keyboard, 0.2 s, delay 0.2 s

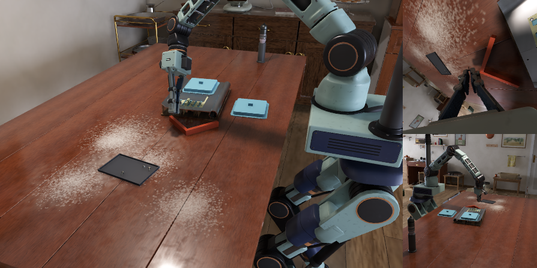R -93 466 1010, -6 82 -57, 53 51 68, 6. Base. Camera 554, 0 49 87, 100 0 0

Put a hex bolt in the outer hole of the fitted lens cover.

> d13 r8 w34 k6 e14 l3 x6
